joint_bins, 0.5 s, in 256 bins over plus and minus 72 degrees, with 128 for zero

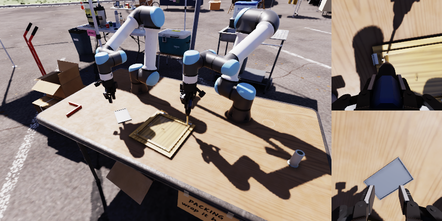R joints -11 -12 131 118 91 63, 433 -359 151, 0 0 -100, -96 -28 0, 41. L joints 24 -13 124 110 90 -81, 339 147 198, 0 0 -100, 97 -25 0, 33. Camera 1122 430 773, -70 -39 -60, -47 88 -3

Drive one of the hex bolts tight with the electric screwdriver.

128 128 128 128 128 128 121 127 128 130 130 128 127 0
